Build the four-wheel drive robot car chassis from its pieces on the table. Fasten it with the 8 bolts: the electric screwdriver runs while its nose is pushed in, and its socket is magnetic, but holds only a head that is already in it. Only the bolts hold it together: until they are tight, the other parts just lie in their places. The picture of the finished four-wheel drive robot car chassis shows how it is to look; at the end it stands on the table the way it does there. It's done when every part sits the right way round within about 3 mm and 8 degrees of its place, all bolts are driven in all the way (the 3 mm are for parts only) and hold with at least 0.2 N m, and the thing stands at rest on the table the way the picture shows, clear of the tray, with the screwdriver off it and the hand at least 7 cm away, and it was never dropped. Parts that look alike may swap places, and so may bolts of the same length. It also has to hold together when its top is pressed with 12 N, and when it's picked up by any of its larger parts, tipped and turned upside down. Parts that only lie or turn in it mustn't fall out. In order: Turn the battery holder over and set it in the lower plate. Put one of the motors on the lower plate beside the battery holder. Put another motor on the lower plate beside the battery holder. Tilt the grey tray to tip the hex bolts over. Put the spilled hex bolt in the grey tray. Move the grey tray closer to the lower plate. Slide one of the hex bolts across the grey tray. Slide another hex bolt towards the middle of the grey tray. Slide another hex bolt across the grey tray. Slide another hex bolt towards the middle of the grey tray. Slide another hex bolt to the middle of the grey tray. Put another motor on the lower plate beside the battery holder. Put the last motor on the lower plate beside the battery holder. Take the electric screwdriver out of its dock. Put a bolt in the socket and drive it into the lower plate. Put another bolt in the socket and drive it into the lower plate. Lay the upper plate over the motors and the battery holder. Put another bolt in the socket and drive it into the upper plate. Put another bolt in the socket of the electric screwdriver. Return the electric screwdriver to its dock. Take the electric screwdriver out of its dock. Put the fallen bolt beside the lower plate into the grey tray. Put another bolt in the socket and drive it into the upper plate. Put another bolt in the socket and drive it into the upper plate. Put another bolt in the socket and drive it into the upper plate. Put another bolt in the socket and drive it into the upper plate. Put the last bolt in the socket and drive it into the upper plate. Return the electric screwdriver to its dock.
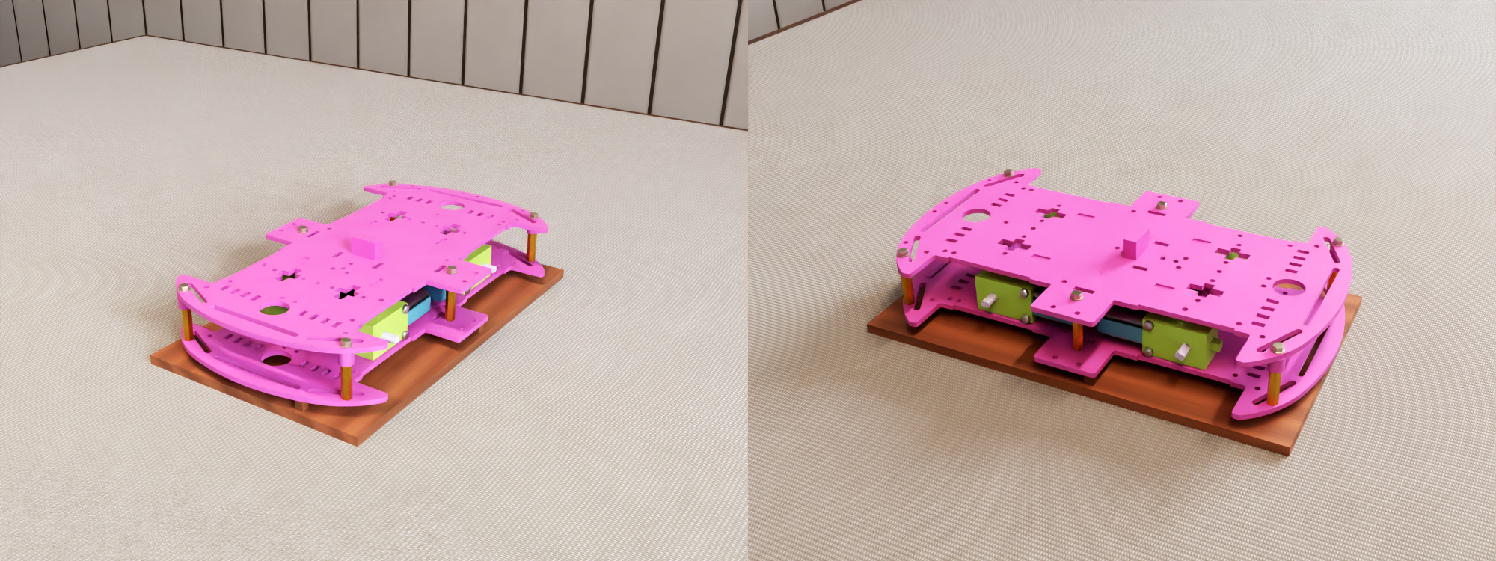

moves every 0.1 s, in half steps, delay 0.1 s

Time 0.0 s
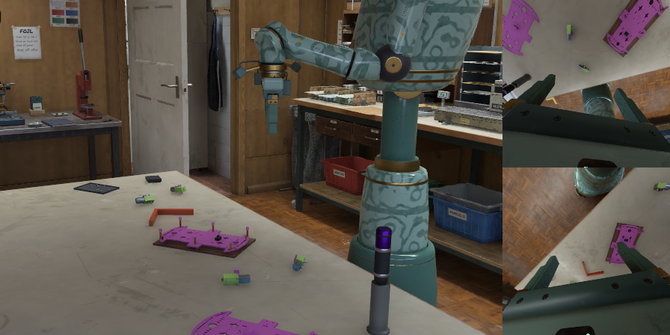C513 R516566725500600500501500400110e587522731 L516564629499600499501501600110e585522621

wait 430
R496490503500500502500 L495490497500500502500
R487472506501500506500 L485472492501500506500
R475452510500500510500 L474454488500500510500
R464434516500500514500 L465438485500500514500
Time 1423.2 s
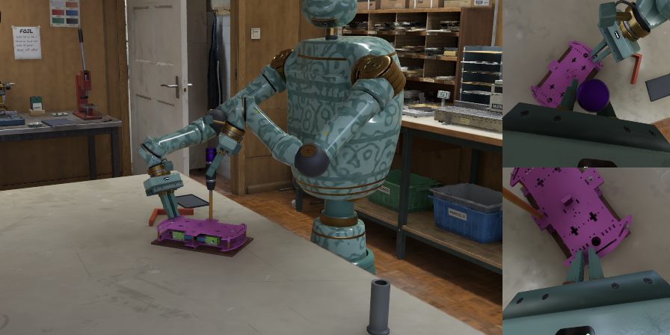C513 R444642696532589467429500430011e472582768 L472608692451587497493500600031e542586642

L500504498
L498504500
L498504502
hold
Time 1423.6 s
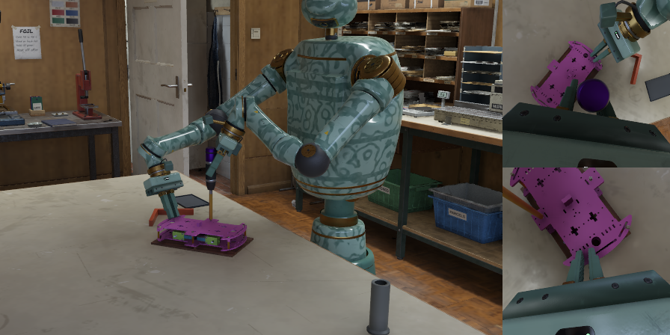C513 R444642696532589467429499430011e472582768 L472608692451587496493500600031e542586643

hold
hold
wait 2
Le511520517
hold
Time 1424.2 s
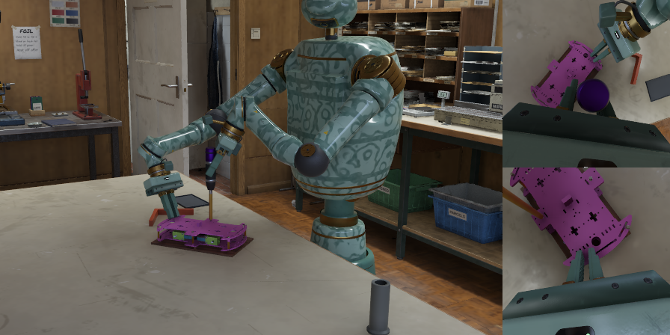C513 R444642696532589467429500430011e472582768 L472608692451587496493500600031e542588644

hold
hold
L500506500
L500508500
L500510500
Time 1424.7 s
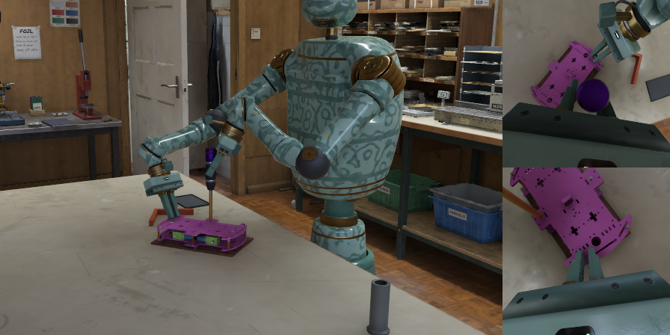C513 R444642696532589467429499430011e472582768 L472609692451587496493500600031e543589645

hold
L500510500
hold
L500510500
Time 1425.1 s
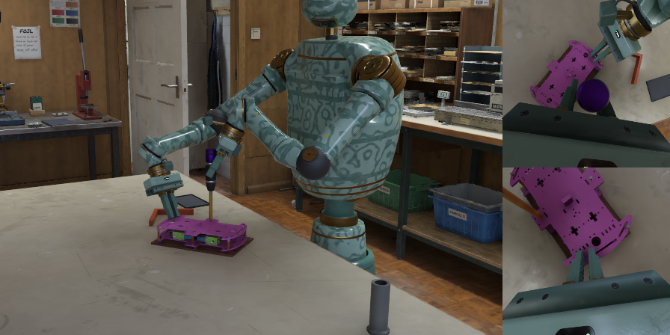C513 R444642696532589467429499430010e472582768 L472609692451587496493501600031e543589645

hold
L500510498
hold
L500512500
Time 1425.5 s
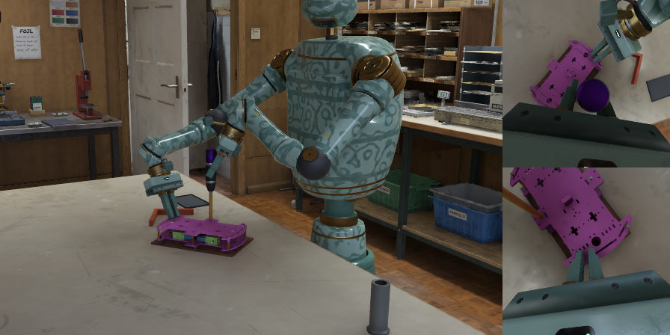C513 R444642696532589467429499430010e472582768 L472609692451587496493500600031e543589645

hold
hold
hold
hold
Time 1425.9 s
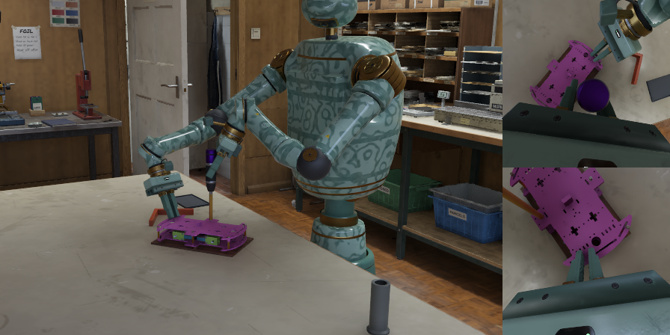C513 R444642696532589467429499430010e472582768 L472609692451587496493501600031e543589645

hold
hold
L500512498
hold
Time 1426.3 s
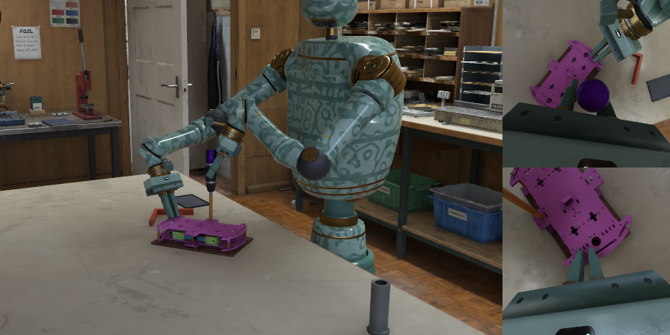C513 R444642696532589467429499430010e472582768 L472610692451587496493500600031e543589645

hold
hold
hold
hold
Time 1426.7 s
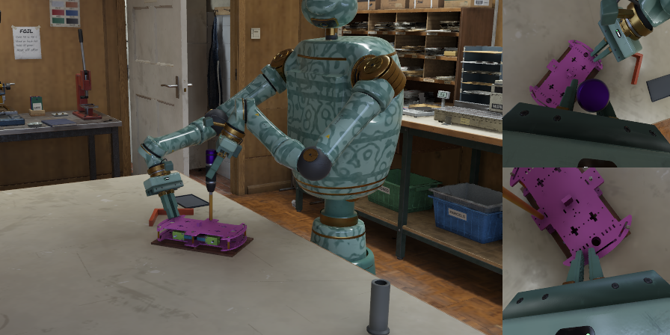C513 R444642696532589467429499430010e472582768 L472610692451587496493500600031e544589645

L498512500
hold
hold
hold
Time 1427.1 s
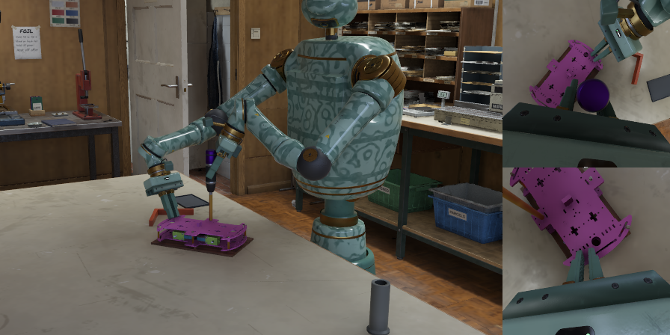C513 R444642696532589467429499430010e472582768 L472610692451587496493501600031e543589645

hold
hold
Le522536535
hold
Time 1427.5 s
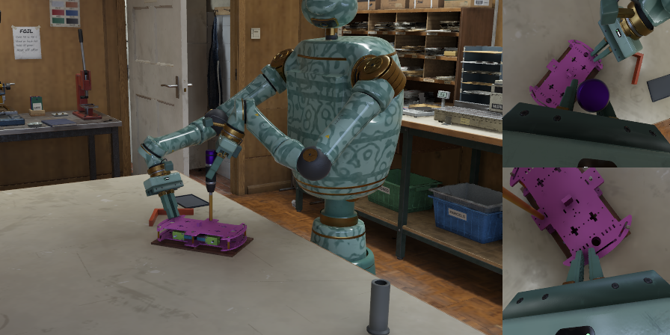C513 R444642696532589467429499430011e472582768 L472610692451587496493500600031e545592648

hold
hold
L500510498500502500500
hold
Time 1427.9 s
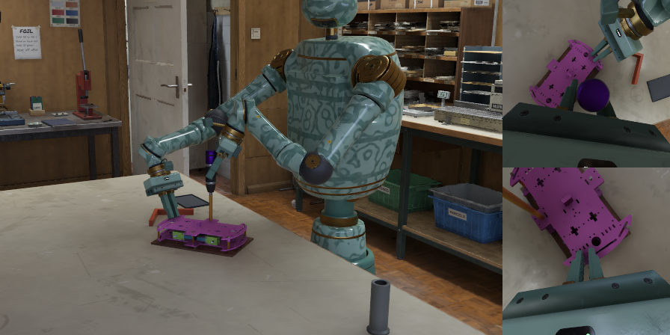C513 R444642696532589467429499430010e472582768 L472610692451587496493500600031e546593650

L500512500
hold
hold
hold
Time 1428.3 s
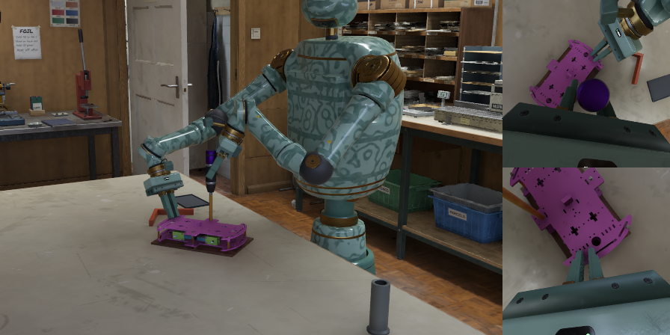C513 R444642696532589467429499430010e472582768 L472610692451587496493501600031e546593650

hold
hold
hold
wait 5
Le515520522
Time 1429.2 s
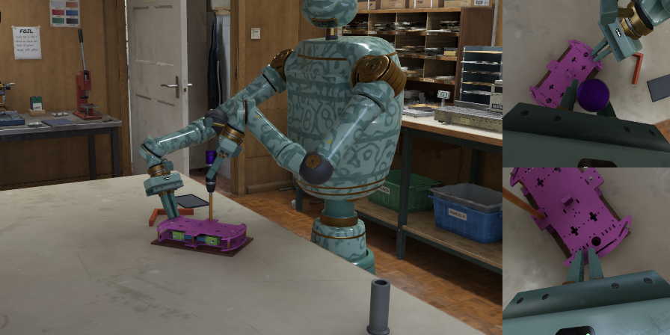C513 R444642696532589467429499430010e472582768 L472610692451587496493501600031e546593650

hold
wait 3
L500510498
L500506498
L498502498
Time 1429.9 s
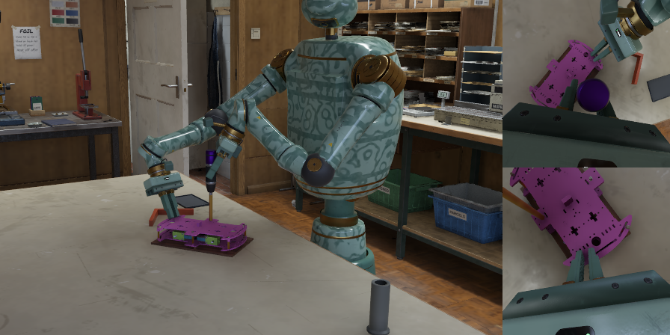C513 R444642696532589467429499430010e472582768 L472610692451587496493500600031e547596653

L498498498
L500496498
L500494498
L500488500
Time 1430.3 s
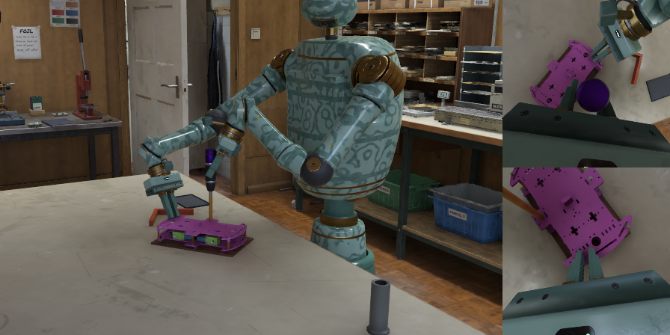C513 R444642696532589467429500430011e472582768 L472609692451587496493500600031e546595653

R502502502 L500480500
L500476500
L500476502
L502478502
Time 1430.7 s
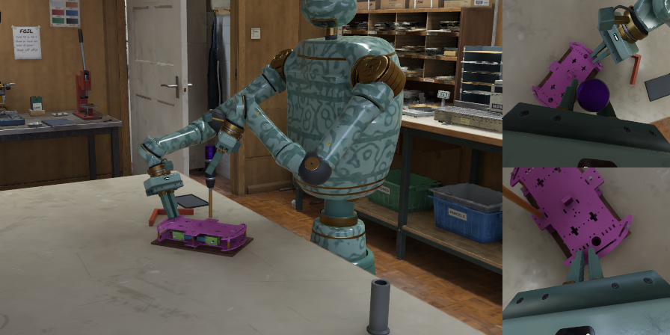C513 R444642696532589467429499430010e473582769 L472605692451587496493501600031e545594654

L502480500
L502486500
hold
hold
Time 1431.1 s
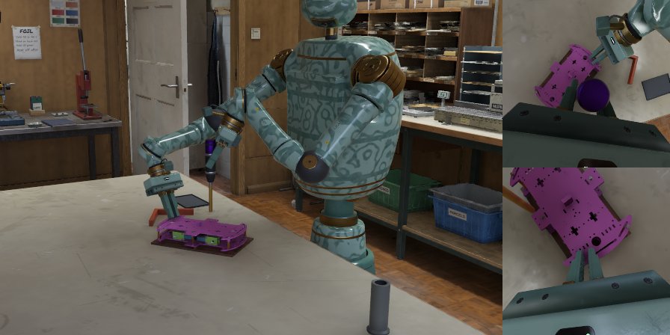C513 R444642696532589467429499430010e473582769 L472602692451587496493501600031e544594655

hold
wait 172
R500496502 L505498493500498500500
R501478504500500502500 L520496473500494500500
R500466516501502504505 L535492450500488500500
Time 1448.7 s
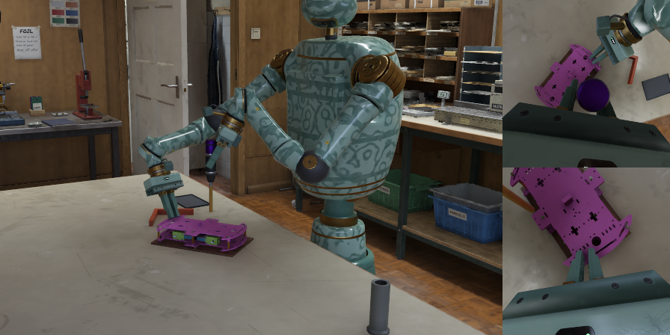C513 R444642696532589467429499430010e472581770 L473602690451587496492500600031e545595653

R499472545502504510500 L546490432500482500500
R497482571502504516507e503512587 L551490421500480500500e539508450
R493488586503504518500 L554490417498480500500e538484415
R492492590505506519507 L555490413498478498500e540460389
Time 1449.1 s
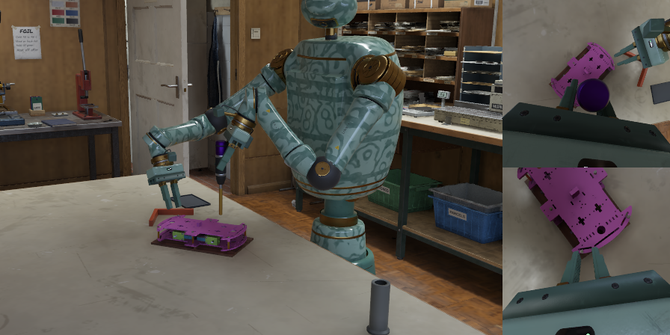C513 R443636710521592467427492432023e472583788 L484600673452587488477500597031e554595641

R493492586505506519500 L556490415500478498500e544450392
R493492586503506520507 L556490417500478498500e553452407
R494492590503506520500 L556490417500478500500e560450414
R494492590505506517507 L556490419500478500500
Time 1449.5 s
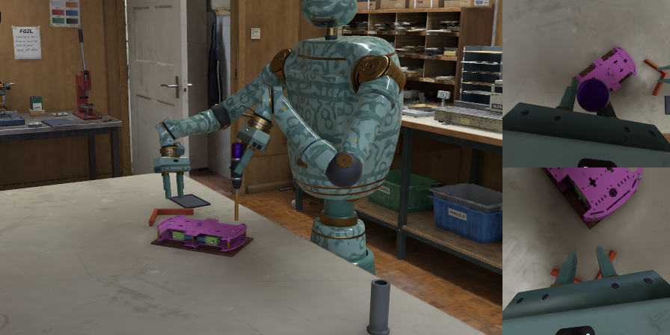C513 R442634730504595469426482436037e477580809 L496598655455587481461500592031e566585620

R492494590505506519500 L556492415500478498500
R491492586505506519506 L555492413500478498500e579474460
R492492582505506517500 L558492414498478500500
R493492574502506516503 L560494416498478500500
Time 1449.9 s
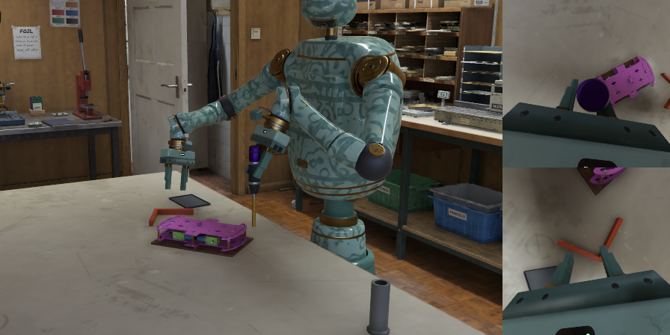C513 R440633749488596473426473438050e483573826 L509597636459587474446500584031e583579610

R496496555502504512500 L560494416500478498500e587466473
R499498533503502508500 L558492416500478498500
R498498514 L556492415498478500500
R501498504 L556492415498478500500
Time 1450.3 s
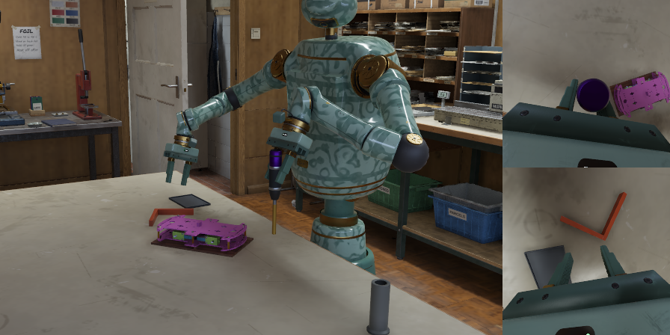C513 R439632757481595475426470439053e485568832 L521596617464587467433500574031e603569605

L556492417500478500500e577440490
L554492417500478498500
L556492417498478498500
L553490421498480500500
